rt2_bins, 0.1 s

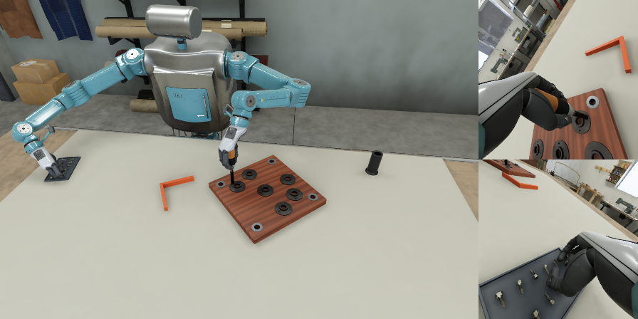R 594 -419 759, -16 26 -95, 75 66 6, 7, tips 19 31 105, 18 64 108, 7 44 74. L 580 291 891, 3 8 -100, -94 35 0, 21, tips 16 -22 125, 25 -59 126, 6 -57 126. Base. Camera 1351 482 1550, -76 -16 -63, -18 98 -3

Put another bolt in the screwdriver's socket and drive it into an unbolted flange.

0 128 128 128 128 128 128 246 128 129 128 128 127 128 128 128 128 128 128 128 128 128 128 239 128 128 128 128 128 128 128 128 128 128 128 128
